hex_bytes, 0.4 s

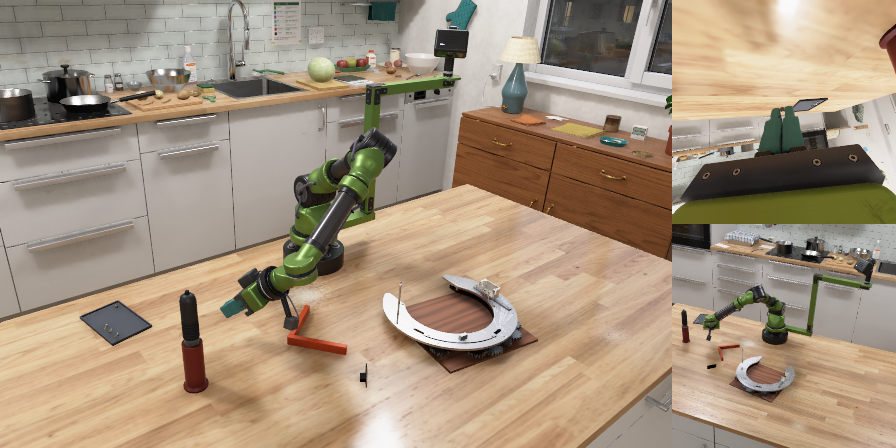R -208 668 996, -71 64 29, -38 0 -93, 6. Camera 747, 1 42 91, 100 -3 0

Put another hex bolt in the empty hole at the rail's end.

68271F42675EA1776DFF7
